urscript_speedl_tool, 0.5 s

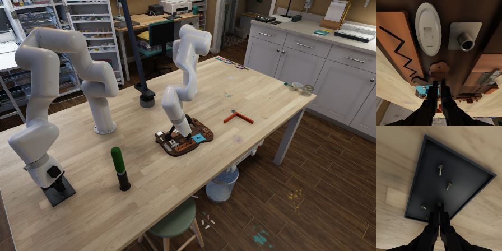R -531 796 550, 20 98 -6, 32 0 95, 2. L 11 778 876, 32 92 23, -58 0 82, 6. Camera 826, 2 63 78, 100 -2 0

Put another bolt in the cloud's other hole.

speedl(in_tool([-0.007, 0.004, -0.018, 0.00, 0.00, -0.05]), a=5) # right
rq_move(254) # right
speedl(in_tool([0.000, 0.000, 0.000, 0.00, 0.00, 0.00]), a=5) # left
rq_move(195) # left
